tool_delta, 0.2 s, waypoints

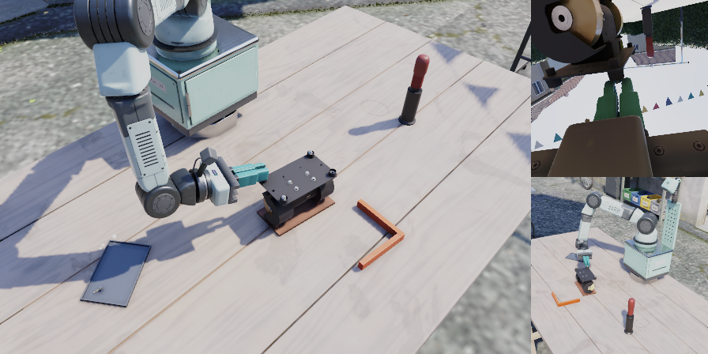R -15 683 695, 88 17 44, -45 0 90, 7. Camera 814, 0 71 71, 100 1 0

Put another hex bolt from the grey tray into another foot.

R501500500500501500515
